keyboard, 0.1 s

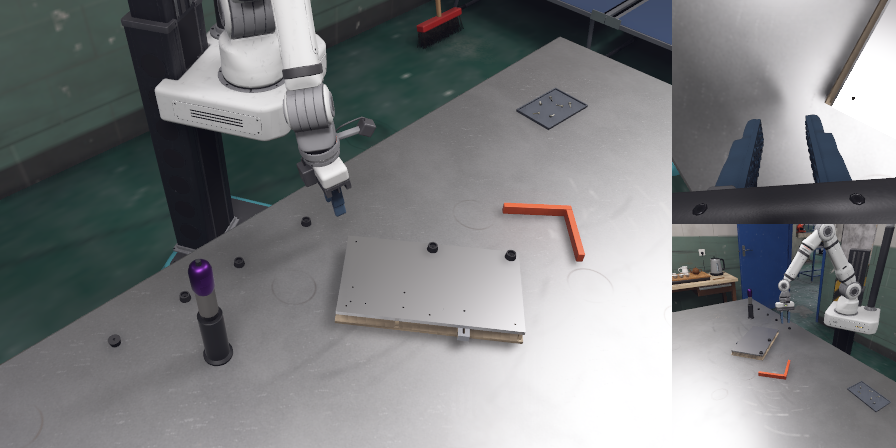R 1 811 871, 19 98 7, 40 -1 -92, 32. Base. Camera 1651, 0 71 71, 100 0 0

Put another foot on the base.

> a13 f11 w5 k1 q1 j2
